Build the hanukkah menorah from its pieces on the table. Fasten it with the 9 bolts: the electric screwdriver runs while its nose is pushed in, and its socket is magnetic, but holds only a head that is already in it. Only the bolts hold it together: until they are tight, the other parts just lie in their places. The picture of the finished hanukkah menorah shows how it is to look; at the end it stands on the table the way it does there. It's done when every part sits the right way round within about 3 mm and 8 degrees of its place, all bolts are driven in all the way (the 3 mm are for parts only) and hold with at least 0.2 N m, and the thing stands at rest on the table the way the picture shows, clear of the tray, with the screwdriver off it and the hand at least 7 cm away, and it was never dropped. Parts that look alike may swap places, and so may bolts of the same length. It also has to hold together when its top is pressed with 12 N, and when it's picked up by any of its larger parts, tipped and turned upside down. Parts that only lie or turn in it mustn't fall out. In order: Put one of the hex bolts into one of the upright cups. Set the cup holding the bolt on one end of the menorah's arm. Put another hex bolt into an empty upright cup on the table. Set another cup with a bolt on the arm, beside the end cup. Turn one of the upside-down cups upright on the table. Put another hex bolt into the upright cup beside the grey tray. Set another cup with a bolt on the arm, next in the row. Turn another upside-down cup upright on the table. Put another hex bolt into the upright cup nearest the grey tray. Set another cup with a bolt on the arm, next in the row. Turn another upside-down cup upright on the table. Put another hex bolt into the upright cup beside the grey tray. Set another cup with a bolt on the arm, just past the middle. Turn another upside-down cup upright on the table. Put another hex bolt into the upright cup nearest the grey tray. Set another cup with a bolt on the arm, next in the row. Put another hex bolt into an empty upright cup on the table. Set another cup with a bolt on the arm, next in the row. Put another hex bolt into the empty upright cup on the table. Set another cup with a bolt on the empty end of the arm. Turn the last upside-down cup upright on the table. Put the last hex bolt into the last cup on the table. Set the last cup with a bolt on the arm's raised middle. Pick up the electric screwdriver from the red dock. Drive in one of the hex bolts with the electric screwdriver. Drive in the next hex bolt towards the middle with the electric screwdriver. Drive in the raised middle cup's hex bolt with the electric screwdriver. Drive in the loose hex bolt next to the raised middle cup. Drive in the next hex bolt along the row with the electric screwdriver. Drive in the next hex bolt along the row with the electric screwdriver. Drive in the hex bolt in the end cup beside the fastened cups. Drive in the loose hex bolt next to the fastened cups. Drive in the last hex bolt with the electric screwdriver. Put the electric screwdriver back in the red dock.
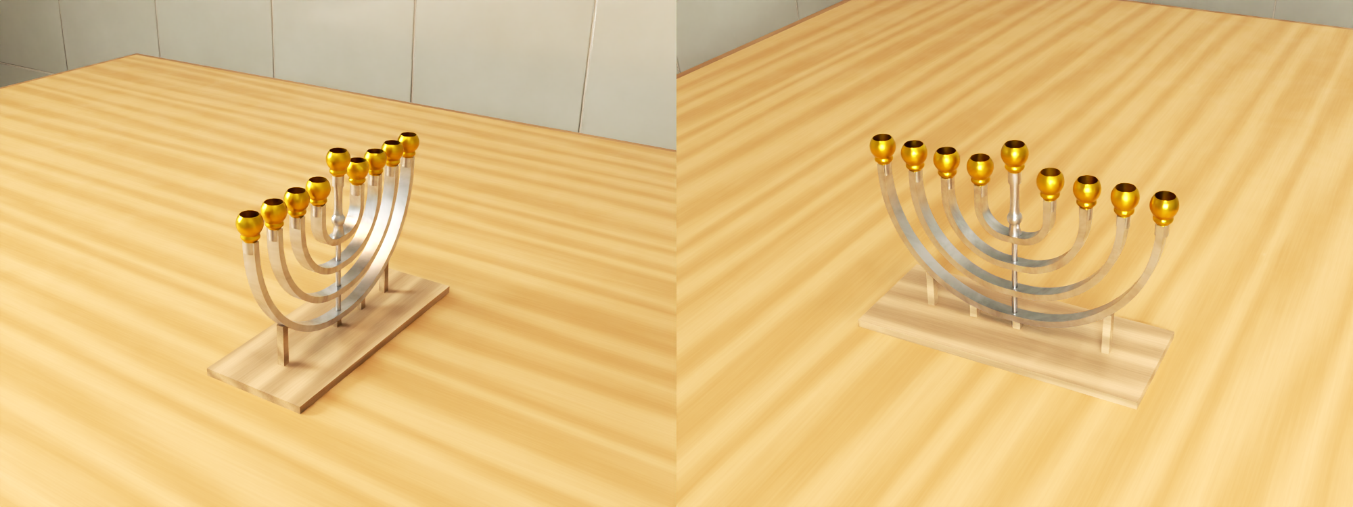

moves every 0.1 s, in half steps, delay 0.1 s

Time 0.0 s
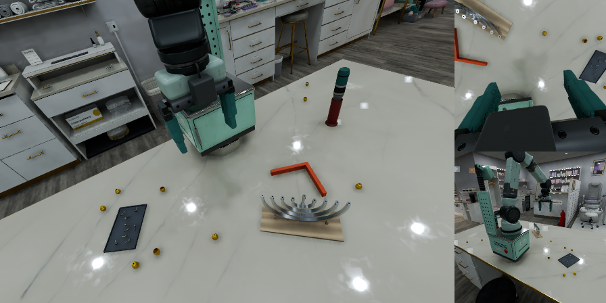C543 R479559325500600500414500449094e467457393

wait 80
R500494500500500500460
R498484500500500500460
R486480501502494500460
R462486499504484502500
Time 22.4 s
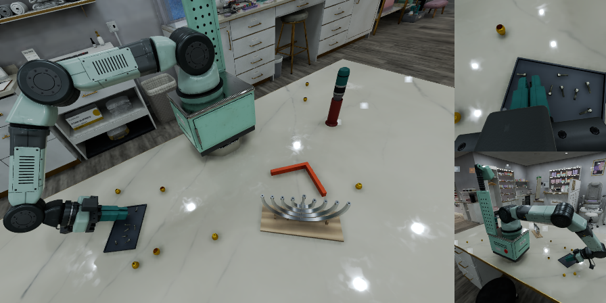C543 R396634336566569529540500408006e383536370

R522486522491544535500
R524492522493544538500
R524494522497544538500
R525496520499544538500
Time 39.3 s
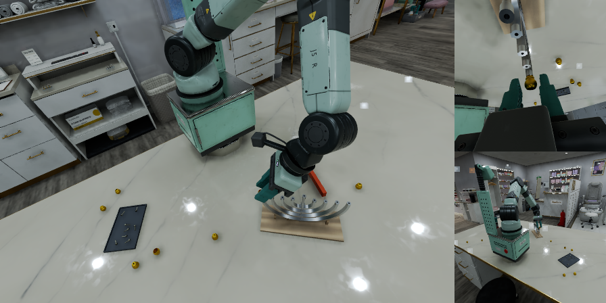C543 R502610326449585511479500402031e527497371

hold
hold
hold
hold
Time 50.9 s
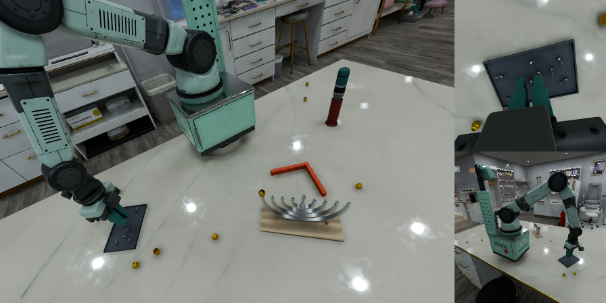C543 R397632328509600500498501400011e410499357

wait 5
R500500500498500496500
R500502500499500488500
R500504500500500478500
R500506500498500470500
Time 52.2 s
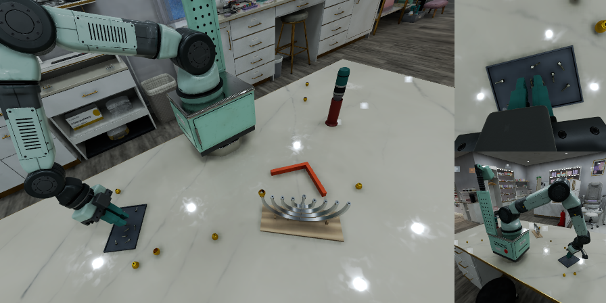C543 R397634328540592500499500400011e394509367

R500508500499500462500
R500508502499500460500
R500508500499498464500
R498510500501500466500
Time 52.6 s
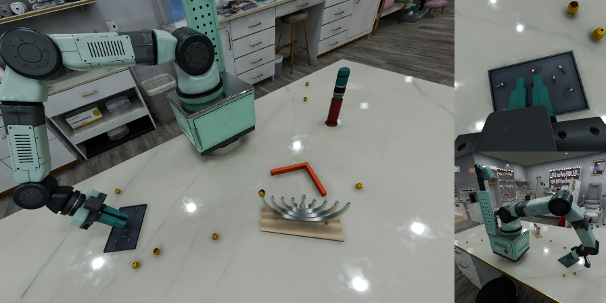C543 R397635328564577499499500400011e385524372

R498512500500500474500
R500514500499500484500
R500512500501500492500
R500506500
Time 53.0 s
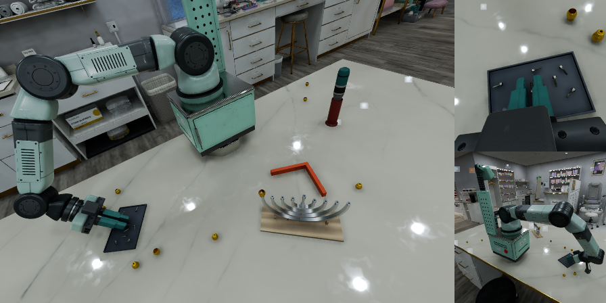C543 R397638328576565500500500400011e382537373

R500502500500500500495
hold
hold
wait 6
Re491510517
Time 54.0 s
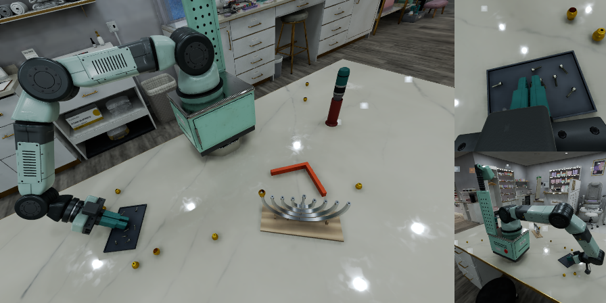C543 R397638328576565500499500400006e382539373

hold
R500500500
hold
hold
hold
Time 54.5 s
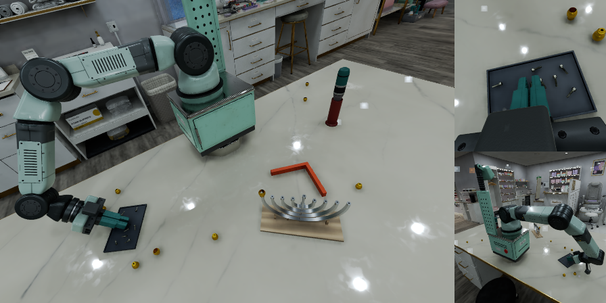C543 R397638328576565500499500400006e380540375

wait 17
R500496500
R502484498500502502500
R506472494501506512500
R513468489502514528500
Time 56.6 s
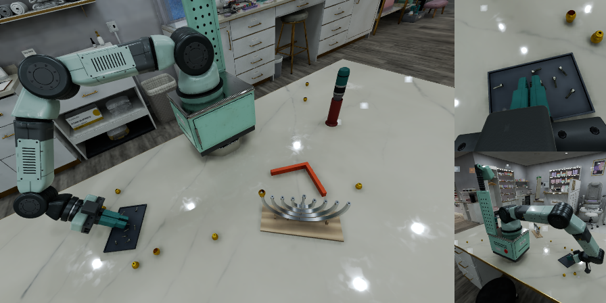C543 R397636328575566499498500400006e380538376

R519474485503522540500
R525484482505524546500
R530490480508526549500
R534494478511530547500
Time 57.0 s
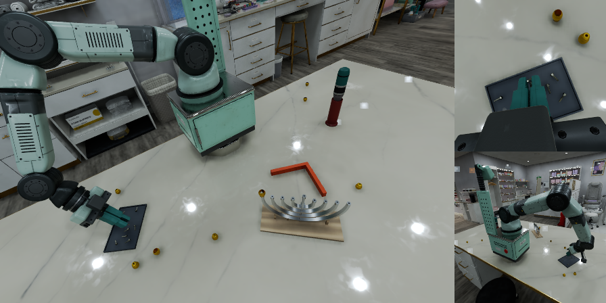C543 R402632324552585491483500401006e386517375

R534496474513532545500
R536496471515534543500
R536494469515536539500
R541494465517540535500
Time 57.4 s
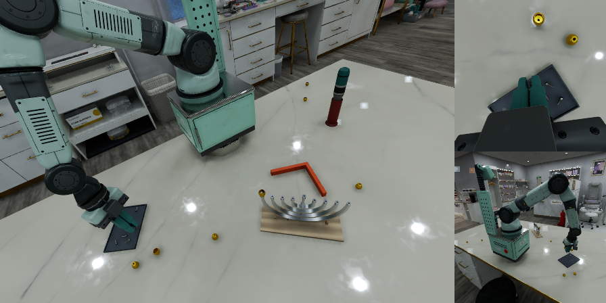C543 R409631319520598492460501408006e404501360

R541496463520542532500
R541496463522542530500
R541496463524542530500
R539498463526542528500
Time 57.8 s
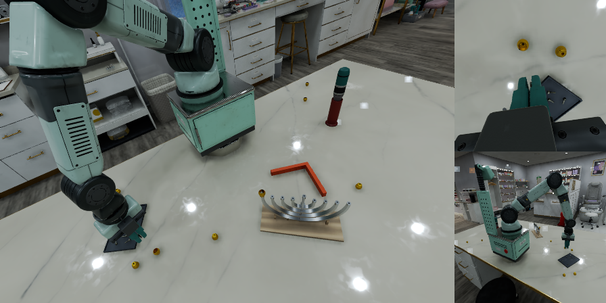C543 R418630312497600504434501425006e437497342

R539500461530540526500
R537500465534538525500
R534500468534536525500e591590463
R528506472533532520500
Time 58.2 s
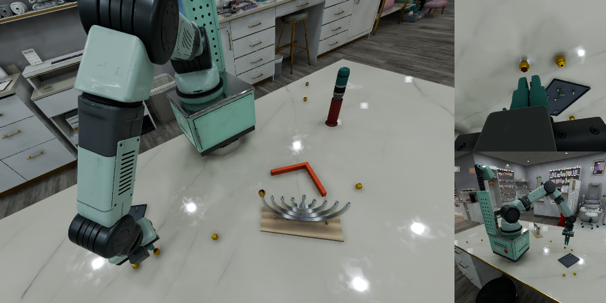C543 R425629304483594529415501447006e465509331

R526512476529526514500
R515516487519518509500
R508516495510510505500
hold
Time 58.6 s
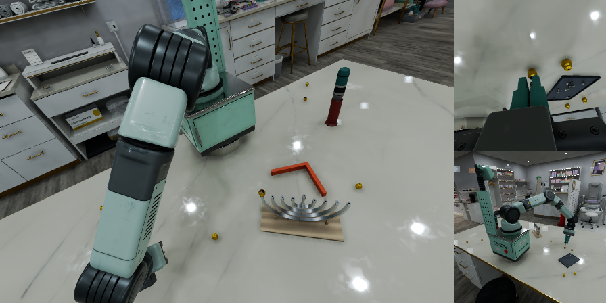C543 R430631300480586548407499462006e472526325

R500504500
hold
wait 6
R500500502
R495502508
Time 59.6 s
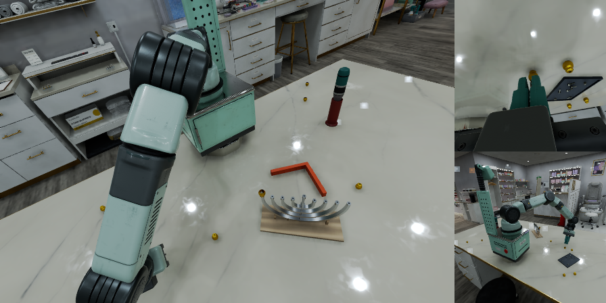C543 R430632300480585548407500463006e472529325

R491506515
R487510519
R489512517
R493514510
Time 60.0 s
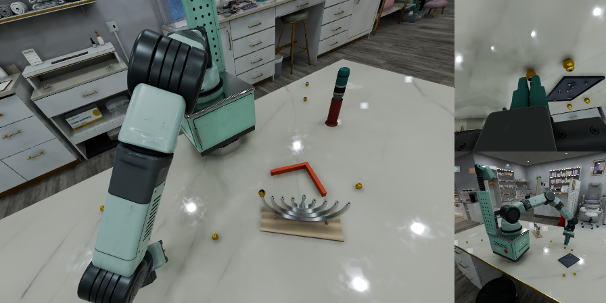C543 R428634303480585548407499463006e472528325

R498514504
R500514500
R500512500
hold
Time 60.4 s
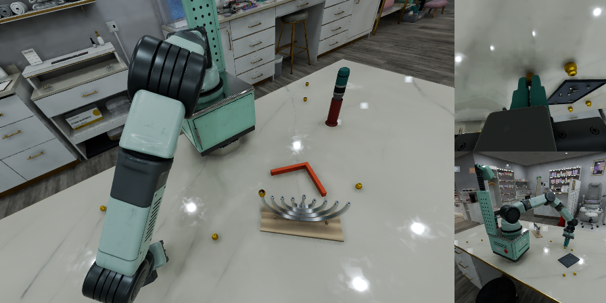C543 R428636304480585549407500463006e471529325

R500502500
hold
hold
Re478490500
hold
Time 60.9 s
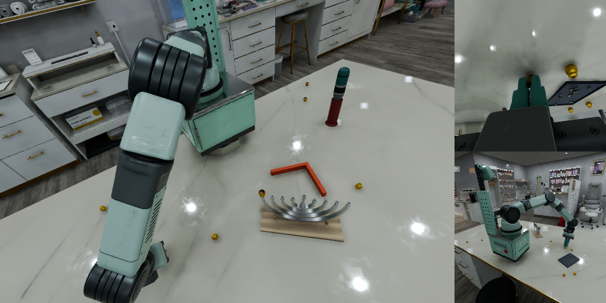C543 R428637304480585549407500463006e471530325

hold
R500500498
R500502498
hold
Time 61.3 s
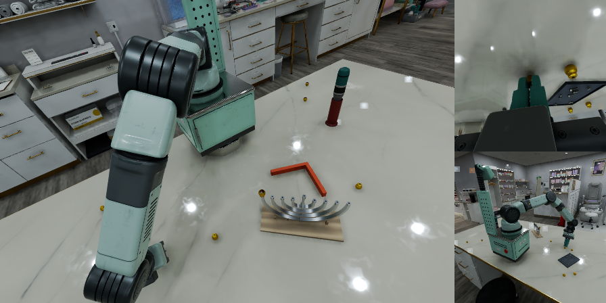C543 R427637303480585548407500463006e468529325

hold
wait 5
R500500500500500498520
hold
hold
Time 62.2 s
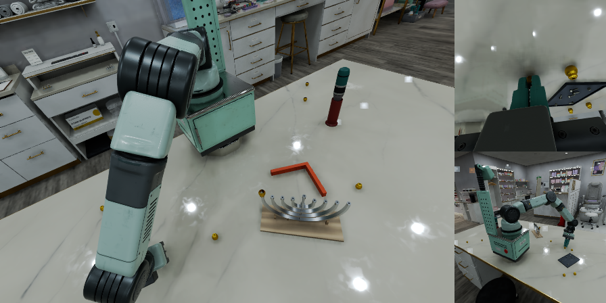C543 R427637303481585549407500463017e467529325

hold
hold
hold
R500502502
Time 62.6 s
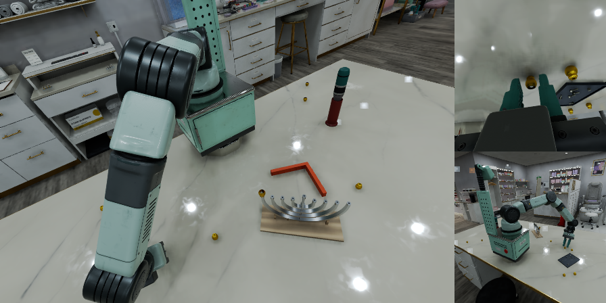C543 R428637303481585549407500463026e467529325

R497506508
R495508514
R493508514
R495506510500498500488
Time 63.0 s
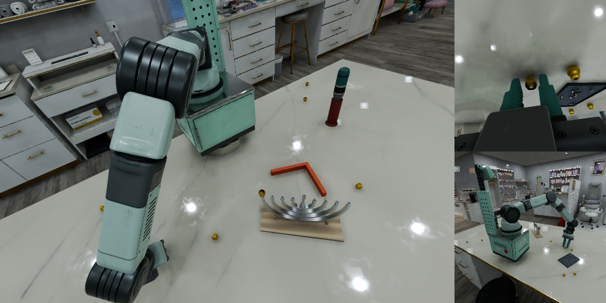C543 R427638305481585549407500463026e467529325

hold
R500502502500500500500
R500500500
R500498500
